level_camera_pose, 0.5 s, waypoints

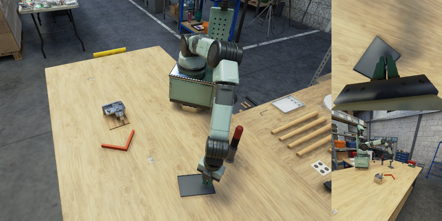R 182 801 464, -1 100 0, 83 0 -56, 11. Camera 841, 1 66 75, 100 -1 0
R546700366499600500583500444011

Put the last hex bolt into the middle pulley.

R533697387499600499566500425000
